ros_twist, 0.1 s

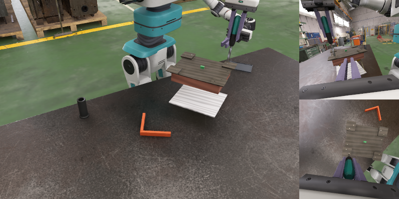R 543 -53 334, -1 -6 -100, -97 -25 3, 27. L 448 70 220, -1 -99 -14, -100 1 0, 13. Base. Camera 1045 -1125 802, -56 58 -59, 72 69 0

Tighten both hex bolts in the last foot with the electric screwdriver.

right_twist: {linear: {x: -0.006, y: -0.001, z: -0.001}, angular: {x: 0.00, y: -0.04, z: -1.07}}
right_gripper: {position: 0.000}
left_twist: {linear: {x: 0.000, y: 0.000, z: 0.000}, angular: {x: 0.00, y: 0.00, z: 0.00}}
left_gripper: {position: 0.013}
cmd_vel: {linear: {x: 0.000, y: 0.000}, angular: {z: 0.00}}
